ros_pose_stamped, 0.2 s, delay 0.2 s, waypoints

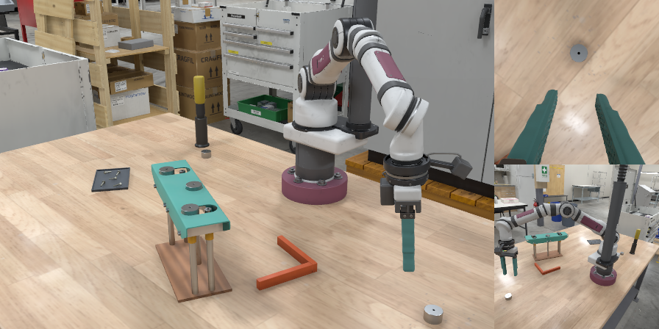R 290 456 122, -8 7 -99, 82 56 -2, 44. Camera 1021 874 600, -62 -69 -36, -74 67 -2
pose: {position: {x: 0.2902, y: 0.4557, z: 0.1218}, orientation: {x: -0.466, y: -0.883, z: -0.013, w: 0.050}}
gripper: {position: 0.0440}

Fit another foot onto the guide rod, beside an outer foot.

pose: {position: {x: 0.2609, y: 0.4945, z: 0.0653}, orientation: {x: -0.424, y: -0.906, z: 0.005, w: 0.000}}
gripper: {position: 0.0450}
